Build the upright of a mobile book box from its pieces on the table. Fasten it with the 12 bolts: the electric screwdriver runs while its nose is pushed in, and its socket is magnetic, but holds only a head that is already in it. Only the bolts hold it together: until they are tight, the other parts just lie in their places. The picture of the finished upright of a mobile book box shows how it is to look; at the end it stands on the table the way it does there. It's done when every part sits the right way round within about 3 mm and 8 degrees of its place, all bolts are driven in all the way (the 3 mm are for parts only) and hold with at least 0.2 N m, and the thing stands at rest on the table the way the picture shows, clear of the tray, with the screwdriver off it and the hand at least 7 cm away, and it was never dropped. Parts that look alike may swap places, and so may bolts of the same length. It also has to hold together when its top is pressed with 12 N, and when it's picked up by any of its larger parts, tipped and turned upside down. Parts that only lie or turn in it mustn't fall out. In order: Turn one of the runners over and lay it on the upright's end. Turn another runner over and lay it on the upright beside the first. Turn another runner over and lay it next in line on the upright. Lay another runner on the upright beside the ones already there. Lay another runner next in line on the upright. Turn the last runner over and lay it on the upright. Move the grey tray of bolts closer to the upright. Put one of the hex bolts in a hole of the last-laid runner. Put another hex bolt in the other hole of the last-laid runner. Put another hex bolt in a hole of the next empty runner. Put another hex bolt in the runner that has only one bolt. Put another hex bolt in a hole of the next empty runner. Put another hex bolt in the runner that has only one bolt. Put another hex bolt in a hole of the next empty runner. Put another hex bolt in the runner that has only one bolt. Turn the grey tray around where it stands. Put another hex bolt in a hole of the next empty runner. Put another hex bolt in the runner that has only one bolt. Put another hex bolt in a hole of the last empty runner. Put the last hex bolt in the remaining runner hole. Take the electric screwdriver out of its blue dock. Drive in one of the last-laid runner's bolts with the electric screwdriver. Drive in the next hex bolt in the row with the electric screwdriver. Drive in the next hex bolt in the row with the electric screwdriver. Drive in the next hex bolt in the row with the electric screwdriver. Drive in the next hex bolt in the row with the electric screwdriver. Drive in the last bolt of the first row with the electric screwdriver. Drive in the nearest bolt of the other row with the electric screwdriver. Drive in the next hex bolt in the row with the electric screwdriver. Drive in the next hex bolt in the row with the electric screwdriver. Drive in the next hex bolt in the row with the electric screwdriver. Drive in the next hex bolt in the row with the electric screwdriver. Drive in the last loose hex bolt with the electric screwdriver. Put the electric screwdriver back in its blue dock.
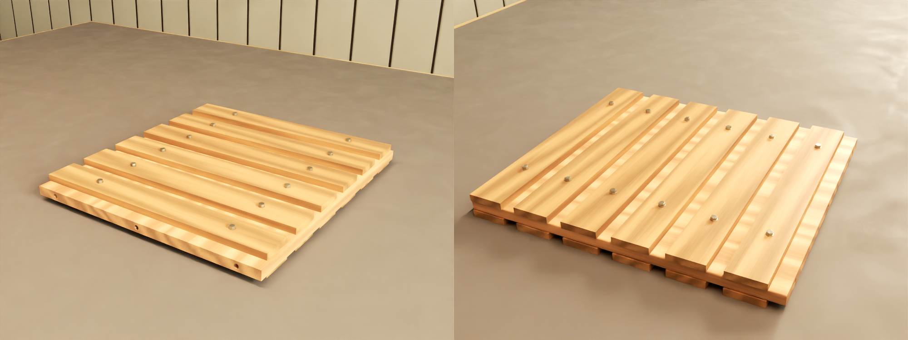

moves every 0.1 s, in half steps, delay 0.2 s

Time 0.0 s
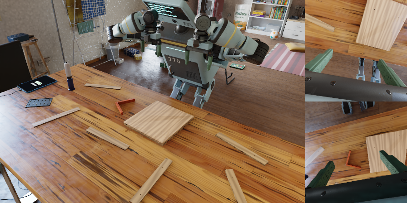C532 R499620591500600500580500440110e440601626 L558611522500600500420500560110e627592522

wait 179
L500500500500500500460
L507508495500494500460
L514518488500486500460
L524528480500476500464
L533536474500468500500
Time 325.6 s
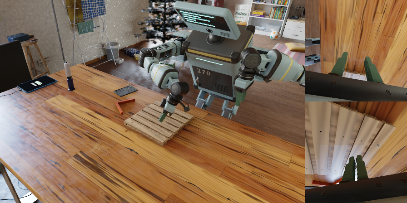C532 R514682501458590505488499401006e498618563 L602637478500600501437500422041e676604476

R507532483
R503524493
R500514498
R500506500
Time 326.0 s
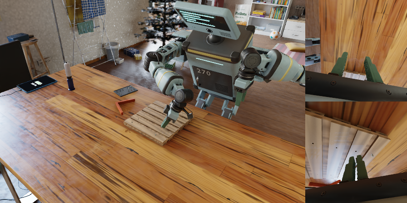C532 R516688497456590505489500401006e503621559 L602637478500600501437500422041e676604476

hold
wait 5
R500502500
R500508500
R500512500
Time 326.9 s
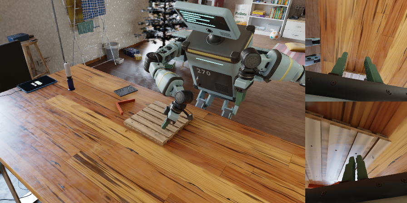C532 R516689497456590505489500401006e503622559 L602637478500600501437500422041e676604476

R500510500
R500508500
R500508500
R500508500
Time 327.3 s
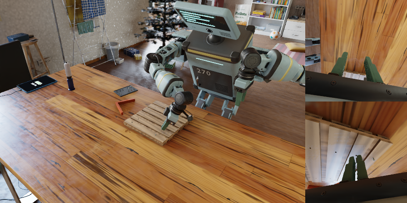C532 R516690497456590505489500401006e503623559 L602637478500600501437500422041e676604476

hold
R500502500
R500502500
R500504500
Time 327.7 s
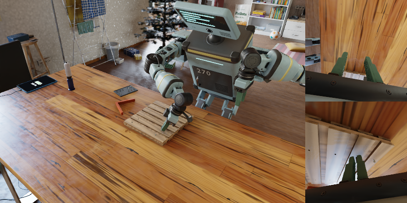C532 R516692497456590505489500401006e503624559 L602637478500600501437500422041e676604476

R500504500
R500504500
R500506500
hold
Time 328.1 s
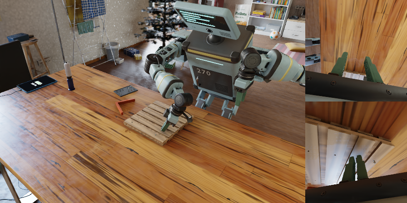C532 R516693497456590505489500401006e503624559 L602637478500600501437500422041e676604476

hold
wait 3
R500502500500500500514
R500502500500500500508
hold
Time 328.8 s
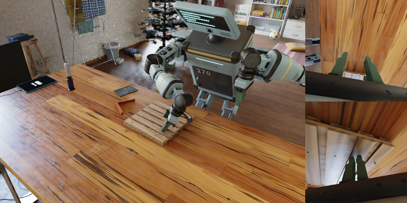C532 R516693497456590505489500401006e503624559 L602637478500600501437500422041e676604476

hold
hold
hold
hold
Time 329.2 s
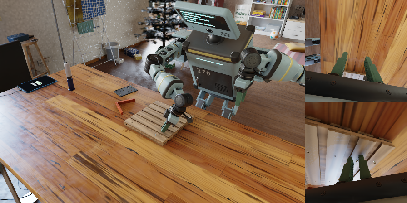C532 R516693497456590505489500401014e503624559 L602637478500600501437500422041e676604476

hold
hold
hold
hold
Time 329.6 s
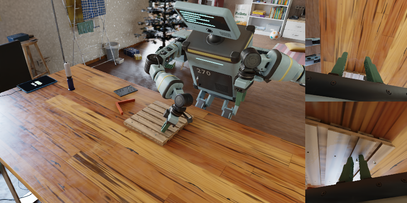C532 R516693497456590505489500401014e503624559 L602637478500600501437500422041e676604476

hold
hold
hold
hold
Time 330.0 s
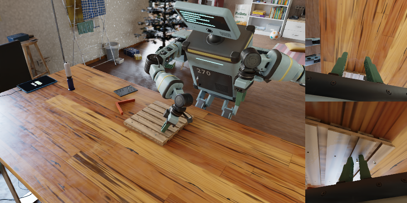C532 R516693497456590505489500401014e503624559 L602637478500600501437500422041e676604476

hold
R500498500
R500480500
R497454504500500500520
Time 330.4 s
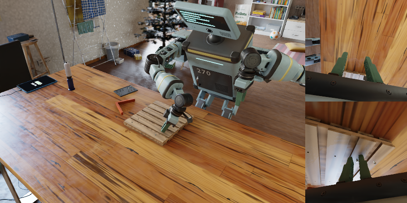C532 R516693497456590505489500401014e503624559 L602637478500600501437500422041e676604476

R488440520498502500500
R477438538494502497500
R468460551487506492500
R467486559479512484500
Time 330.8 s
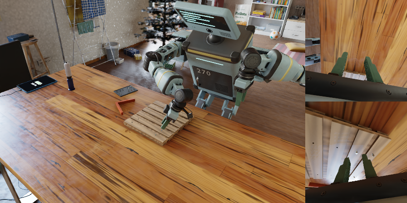C532 R515683500456590504488499401034e497617563 L602637478500600501437500422041e676604476

R460502570475514481500
R452504581473514479500
R451504586475514479500
R451504588478514478500e433508638
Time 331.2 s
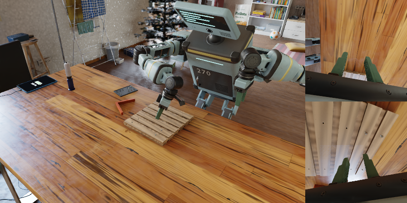C532 R507680514467594492479484403034e479617584 L602637478500600501437500422041e676604476

R451504586478512478500
R449504588478512476500
R449504588478514476500
R451504588480514476500
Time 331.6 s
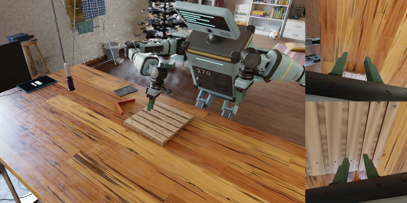C532 R496681533481596477466472410034e467620616 L602637478500600501437500422041e676604476

R451504588480514474500
R451504588480514474500
R451502588483512472500
R451502588483512472500
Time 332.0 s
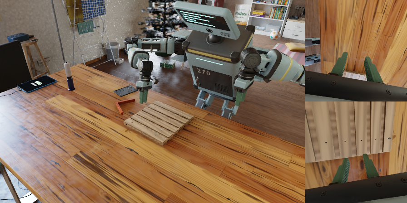C532 R485682552497593463451466419034e468623651 L602637478500600501437500422041e676604476

R451502588483512472500
R450504590485512471500
R451502588487510469500
R451500588487510469500
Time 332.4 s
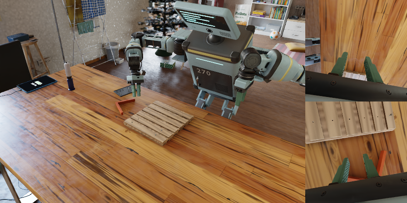C532 R473682574513586450436469430034e480621676 L602637478500600501437500422041e676604476

R451500588486510469500e543500551
R453500589487510469500
R453500589488508467500
R454498585488506467500
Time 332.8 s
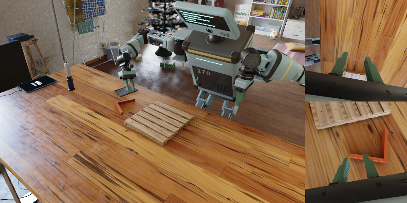C532 R464682591526577441425478437034e490620687 L602637478500600501437501422041e676605475

R460498570490506468500
R470500553492506466500
R472514552495504475500
R469530555496502487500
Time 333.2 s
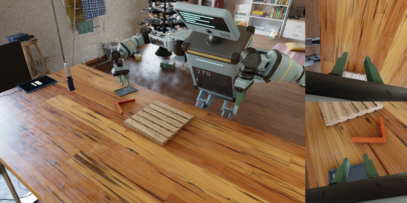C532 R454681608540563433418492443034e490621688 L602637478500600501437500422041e676605475

R476540542
R488542522500500498500
R497530506
hold
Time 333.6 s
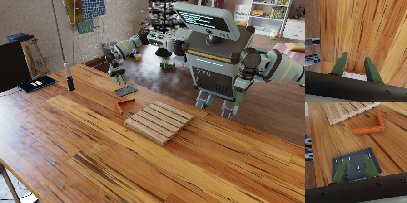C532 R449688618545557431417498444034e486622684 L602637478500600501437500422041e676605475

hold
hold
hold
hold
